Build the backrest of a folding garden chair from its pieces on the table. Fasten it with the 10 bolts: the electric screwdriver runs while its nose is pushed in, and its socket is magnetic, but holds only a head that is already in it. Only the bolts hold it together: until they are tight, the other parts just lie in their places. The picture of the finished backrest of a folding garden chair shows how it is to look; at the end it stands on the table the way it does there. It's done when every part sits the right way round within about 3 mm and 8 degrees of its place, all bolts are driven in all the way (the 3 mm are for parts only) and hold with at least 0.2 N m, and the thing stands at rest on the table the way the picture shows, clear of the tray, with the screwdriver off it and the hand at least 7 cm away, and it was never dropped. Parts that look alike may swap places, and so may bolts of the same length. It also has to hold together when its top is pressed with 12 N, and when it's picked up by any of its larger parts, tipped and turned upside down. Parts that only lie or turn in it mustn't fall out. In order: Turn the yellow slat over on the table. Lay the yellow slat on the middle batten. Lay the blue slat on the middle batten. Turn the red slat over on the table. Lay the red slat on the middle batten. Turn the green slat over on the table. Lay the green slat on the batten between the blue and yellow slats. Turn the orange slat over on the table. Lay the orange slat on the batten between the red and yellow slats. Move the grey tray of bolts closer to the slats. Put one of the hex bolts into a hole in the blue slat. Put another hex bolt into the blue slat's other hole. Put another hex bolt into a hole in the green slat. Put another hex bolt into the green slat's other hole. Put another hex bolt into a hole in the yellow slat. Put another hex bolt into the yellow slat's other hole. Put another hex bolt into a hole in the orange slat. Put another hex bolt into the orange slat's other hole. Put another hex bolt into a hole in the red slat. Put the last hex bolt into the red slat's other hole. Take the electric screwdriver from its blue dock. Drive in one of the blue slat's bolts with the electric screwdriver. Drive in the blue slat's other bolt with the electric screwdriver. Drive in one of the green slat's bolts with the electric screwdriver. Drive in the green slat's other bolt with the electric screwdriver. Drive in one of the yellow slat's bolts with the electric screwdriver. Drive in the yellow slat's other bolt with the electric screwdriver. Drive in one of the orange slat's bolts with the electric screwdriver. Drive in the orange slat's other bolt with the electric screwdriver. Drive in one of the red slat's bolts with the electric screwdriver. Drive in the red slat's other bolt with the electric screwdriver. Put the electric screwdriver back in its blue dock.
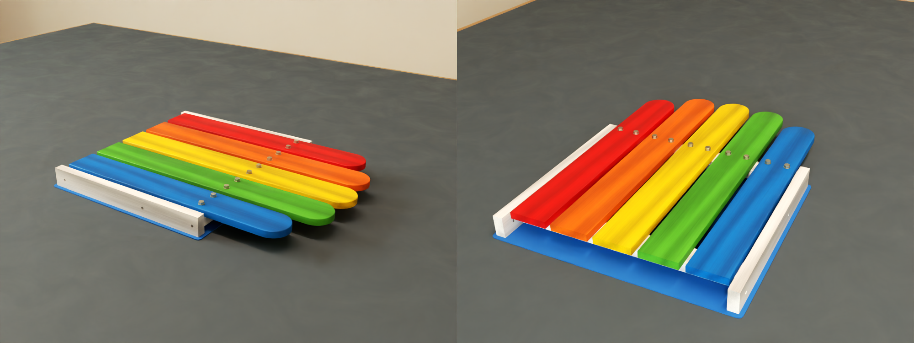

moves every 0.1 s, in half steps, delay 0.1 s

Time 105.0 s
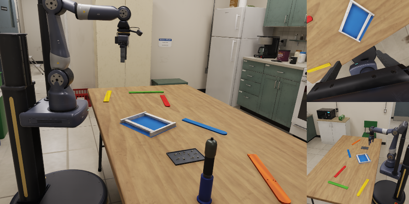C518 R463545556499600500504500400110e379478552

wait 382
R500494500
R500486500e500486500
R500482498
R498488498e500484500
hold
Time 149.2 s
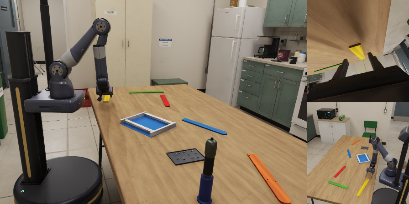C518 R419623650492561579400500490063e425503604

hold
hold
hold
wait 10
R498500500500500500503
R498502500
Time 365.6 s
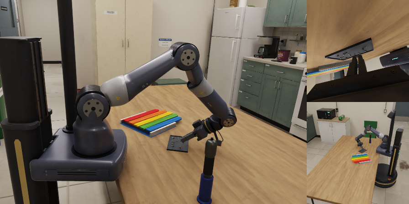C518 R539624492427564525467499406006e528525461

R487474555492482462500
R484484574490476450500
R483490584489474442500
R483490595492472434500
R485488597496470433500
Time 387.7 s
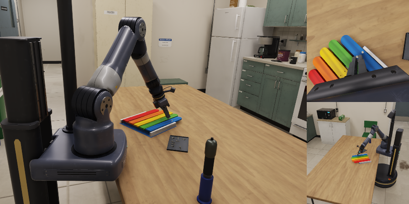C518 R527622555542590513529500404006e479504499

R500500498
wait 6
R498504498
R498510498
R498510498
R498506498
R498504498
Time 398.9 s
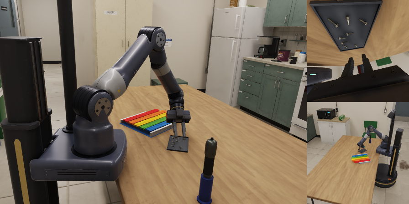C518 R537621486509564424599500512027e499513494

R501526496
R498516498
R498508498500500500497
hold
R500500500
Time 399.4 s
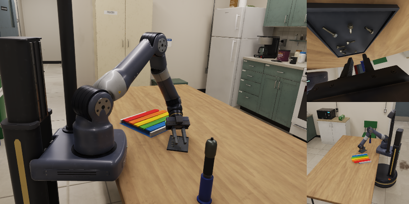C518 R537627484512561422599500515028e501518497

hold
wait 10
R498498498500500500492
R498502498500502500500
R498506498500504500489
R498508498500506500500
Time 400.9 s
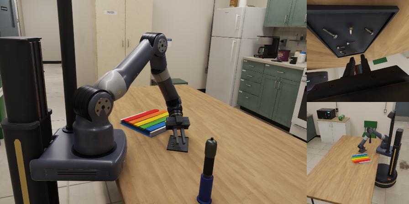C518 R537627484512561422599500515020e501519497

R498508498500506500500
R498508498
R498508498
R498508500
R500508500
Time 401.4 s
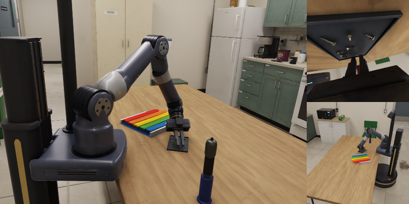C518 R537630484509561421599500511012e503521498

R500508498
R498508498
R498498498
hold
hold
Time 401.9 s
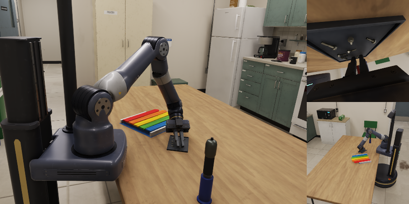C518 R537631485509561421599500512012e503522499

hold
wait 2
R500500498500500500488
hold
R498500498
hold
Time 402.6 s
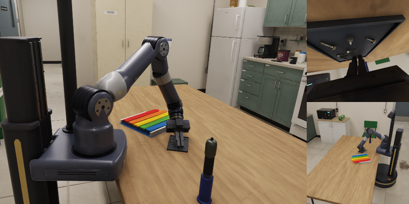C518 R537631484509561421599500511006e503522499

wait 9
R498496500
R498488500
R500474498
R500464500502502500500
R494460513508508499500
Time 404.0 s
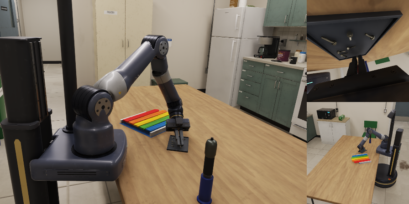C518 R537628485509561421599500512006e502520498

R487462530516518501500
R479470553528530500500
R472480575541542498500
R469488594552552494500
R469492608556558489500
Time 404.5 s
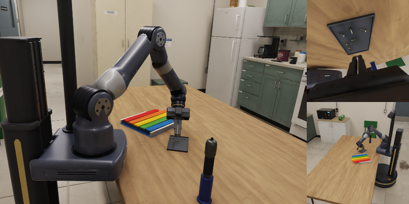C518 R533620496494576435599499490006e499511493

R470492613557558483500
R472492617556560476500
R476490616553560470500
R482488613550560465500
R485486607545558460500
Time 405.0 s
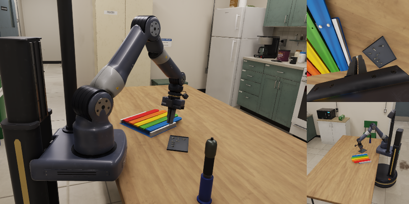C518 R526618527491599487579499439006e491501488

R486484601537556457500
R486488591531550458500
R488494579524544461500
R490502561519534469500
R493512541512522478500
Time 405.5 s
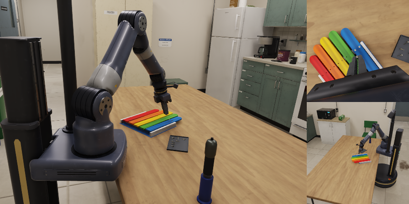C518 R523615552529595513540500409006e478498493

R496522524506514485500
R499526508
R500522500
R500516498
R498510498
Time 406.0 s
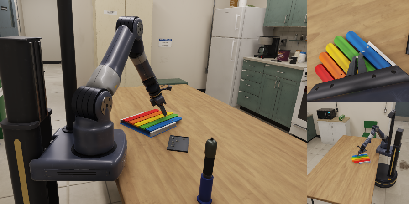C518 R522620559542590514529501404006e476503500

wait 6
R500498498
hold
hold
R498502498
R498508500
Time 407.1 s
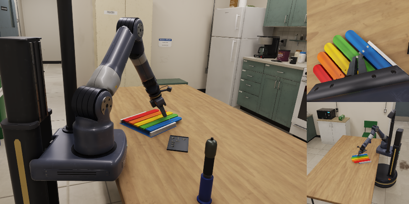C518 R522622559542590514530501404006e476504500

R500512500
R500508498
R500504498
R500504498
R500504498
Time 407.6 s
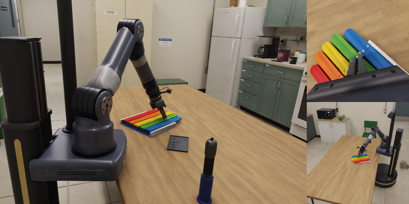C518 R522624559542590514530501404006e476506502

R498504498
hold
hold
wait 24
R500498498500500500514
R500498498500500500504
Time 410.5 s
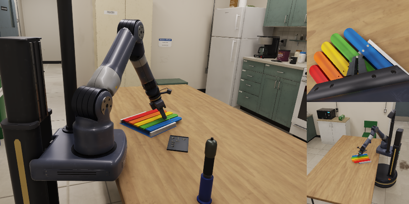C518 R522625559542590514530501404006e477506502

hold
hold
hold
hold
hold
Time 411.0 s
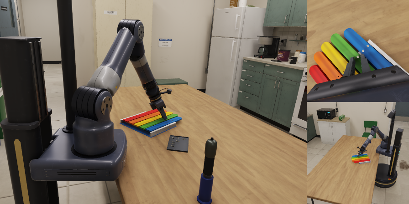C518 R522625559542590514530501404015e477506502

hold
hold
R498492498
R498482498
R501472496500502502500
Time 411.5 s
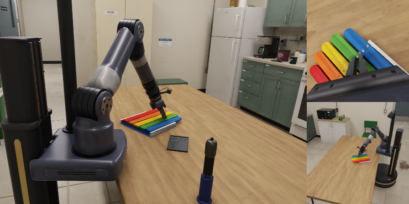C518 R522624558542590514530501404010e477506502

R502466486499506506505
R503468466498516514500
R503476444494526525500
R504490424494536538500
R504498408495546546500
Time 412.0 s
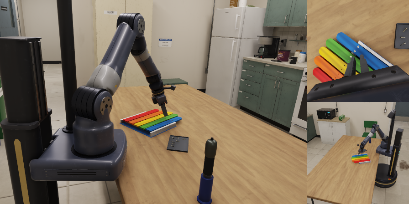C518 R523617550530595506515501401015e477500495

R504502399500552553500
R502502397505554556505
R502502397510554554500
R503502401514552553505
R507500406521552550500
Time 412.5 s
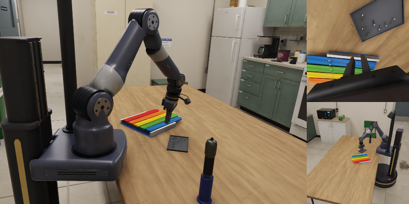C518 R523618523483598507465501406022e491497481

R509500406525554548500
R508498410529552545500
R512498413534552542505
R513500419535548536500
R513506431532540527500
